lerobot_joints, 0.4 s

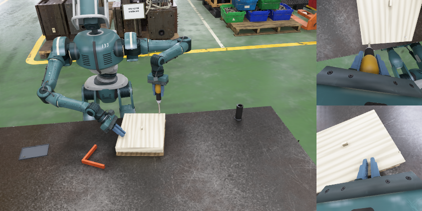R joints 63 12 -85 79 -109 39 -10, 497 136 72, 20 68 -70, 96 -28 0, 10. L joints 72 90 -69 131 -88 91 17, 310 353 200, 2 -1 -100, -41 -91 0, 36. Torso joints 379. Base. Camera 1708 289 1035, -84 4 -55, 7 100 -4
{"right_j1.pos": 63.1, "right_j2.pos": 12.0, "right_j3.pos": -85.2, "right_j4.pos": 79.2, "right_j5.pos": -108.8, "right_j6.pos": 39.1, "right_j7.pos": -9.9, "right_grip.pos": 9, "left_j1.pos": 72.3, "left_j2.pos": 90.0, "left_j3.pos": -69.3, "left_j4.pos": 131.4, "left_j5.pos": -88.2, "left_j6.pos": 91.1, "left_j7.pos": 17.0, "left_grip.pos": 33, "t1.pos": 379.2, "forward.pos": 0.0, "left.pos": 0.0, "turn_left.pos": 0.0}

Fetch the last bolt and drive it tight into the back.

{"right_j1.pos": 63.0, "right_j2.pos": 11.8, "right_j3.pos": -85.3, "right_j4.pos": 78.9, "right_j5.pos": -108.7, "right_j6.pos": 39.2, "right_j7.pos": -10.0, "right_grip.pos": 9, "left_j1.pos": 72.6, "left_j2.pos": 89.6, "left_j3.pos": -68.8, "left_j4.pos": 131.3, "left_j5.pos": -88.0, "left_j6.pos": 92.3, "left_j7.pos": 19.3, "left_grip.pos": 0, "t1.pos": 378.9, "forward.pos": 0.0, "left.pos": 0.0, "turn_left.pos": 0.0}
